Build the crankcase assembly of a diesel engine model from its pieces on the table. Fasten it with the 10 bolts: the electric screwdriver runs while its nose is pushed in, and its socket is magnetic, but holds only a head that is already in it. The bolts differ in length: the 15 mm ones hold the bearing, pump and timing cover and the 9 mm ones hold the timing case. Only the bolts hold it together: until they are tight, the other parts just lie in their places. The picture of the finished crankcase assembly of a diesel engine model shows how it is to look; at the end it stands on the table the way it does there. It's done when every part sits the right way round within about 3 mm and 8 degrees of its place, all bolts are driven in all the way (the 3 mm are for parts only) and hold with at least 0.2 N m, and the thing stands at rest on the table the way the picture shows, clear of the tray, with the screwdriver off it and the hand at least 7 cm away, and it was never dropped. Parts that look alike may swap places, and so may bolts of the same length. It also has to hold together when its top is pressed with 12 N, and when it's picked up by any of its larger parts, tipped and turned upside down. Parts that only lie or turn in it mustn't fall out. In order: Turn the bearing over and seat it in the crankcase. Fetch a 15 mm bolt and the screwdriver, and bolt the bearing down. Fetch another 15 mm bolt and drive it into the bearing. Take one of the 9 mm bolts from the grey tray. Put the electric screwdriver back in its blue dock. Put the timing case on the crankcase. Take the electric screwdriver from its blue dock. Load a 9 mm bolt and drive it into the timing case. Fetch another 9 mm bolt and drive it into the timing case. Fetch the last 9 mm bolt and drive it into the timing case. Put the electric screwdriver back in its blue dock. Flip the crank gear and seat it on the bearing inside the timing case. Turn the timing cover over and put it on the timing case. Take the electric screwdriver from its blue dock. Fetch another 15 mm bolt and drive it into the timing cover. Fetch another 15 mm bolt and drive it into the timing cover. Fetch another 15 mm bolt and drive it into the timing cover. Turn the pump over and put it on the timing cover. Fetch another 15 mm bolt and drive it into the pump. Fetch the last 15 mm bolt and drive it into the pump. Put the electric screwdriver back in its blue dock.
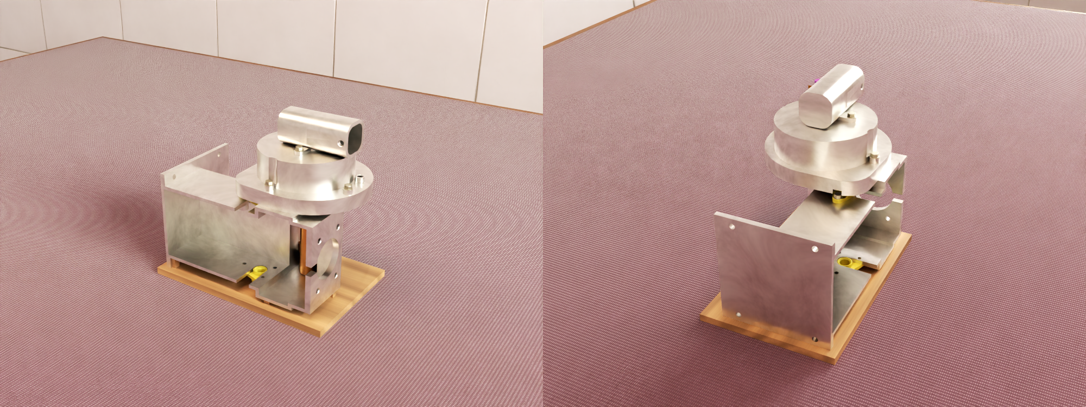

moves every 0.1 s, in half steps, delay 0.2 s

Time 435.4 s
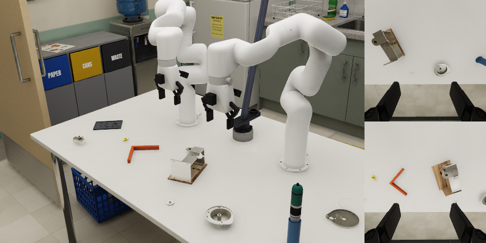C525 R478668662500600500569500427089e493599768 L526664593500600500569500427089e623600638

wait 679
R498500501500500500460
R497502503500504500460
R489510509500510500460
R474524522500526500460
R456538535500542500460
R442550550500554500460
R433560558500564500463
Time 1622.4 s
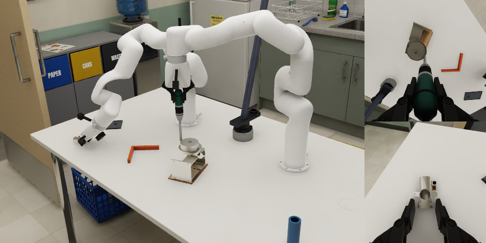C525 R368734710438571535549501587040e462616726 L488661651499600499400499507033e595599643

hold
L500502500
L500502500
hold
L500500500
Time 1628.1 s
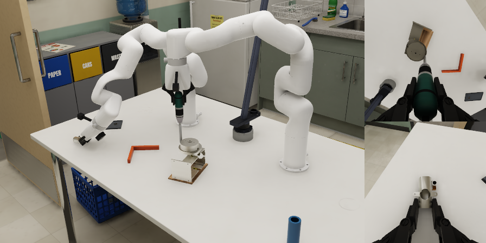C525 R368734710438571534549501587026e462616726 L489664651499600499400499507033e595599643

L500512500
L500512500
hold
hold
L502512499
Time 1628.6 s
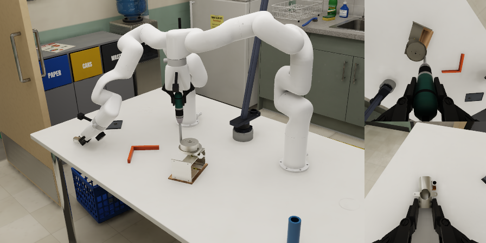C525 R368734710438571535549501587026e462616726 L488664652499600499400499507033e595600642

hold
hold
hold
L500512500
hold
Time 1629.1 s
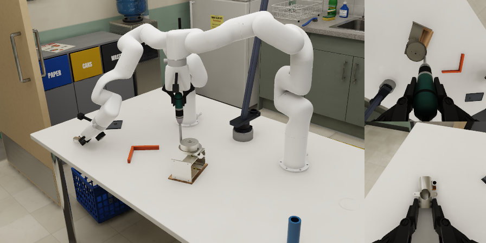C525 R368734710438571535549501587026e462616726 L489665651499600499400499507033e595599643

hold
hold
hold
L502512499
hold
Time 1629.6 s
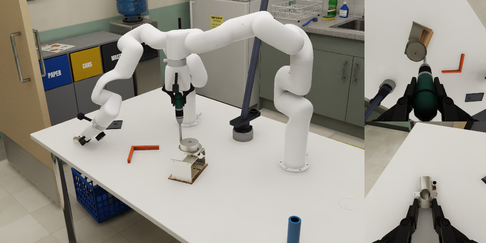C525 R368734710438571535549501587026e462616726 L488665652499600499400499507033e595600642

hold
L500512500
hold
L502512499
hold
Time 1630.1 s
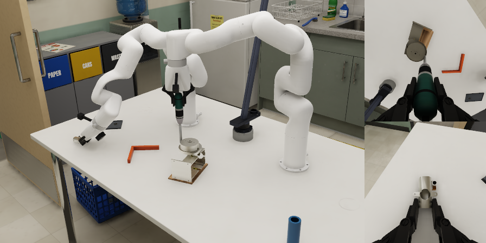C525 R368734710438571535549501587026e462616726 L488665651499600499400499507033e595600642

L502512499
hold
hold
L500512500
hold
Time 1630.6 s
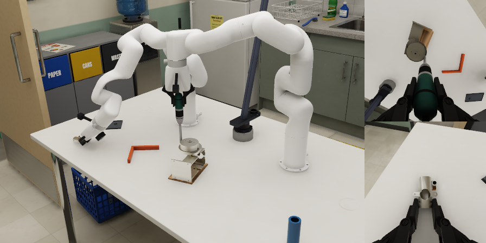C525 R368734710438571535549501587026e462616726 L489665651499600499400499507033e595599643

hold
hold
hold
L502512499
hold
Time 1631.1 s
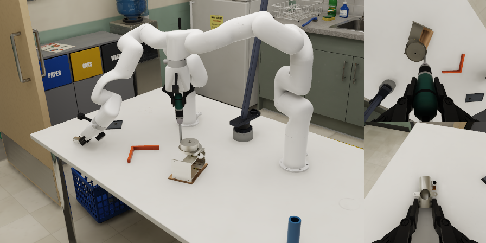C525 R368734710438571535549501587026e462616726 L488665651499600499400499507033e595600642

hold
L500512500
hold
hold
L503512500
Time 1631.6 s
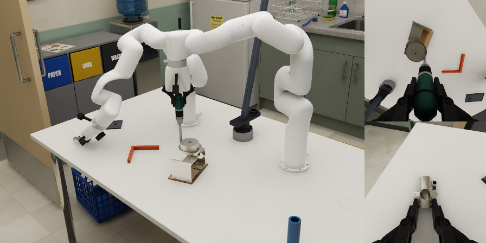C525 R368734710438571535549501587026e462616726 L488666651499600499400499507033e595600642

hold
hold
L500512500
hold
hold
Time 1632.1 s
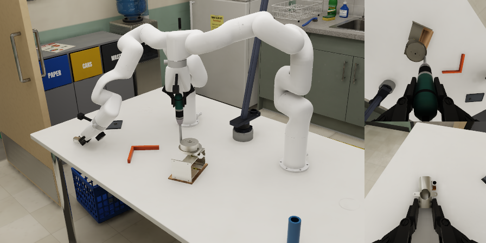C525 R368734710438571535549501587026e462616726 L489666652499600499400499507033e595599643

hold
hold
hold
hold
L500508500
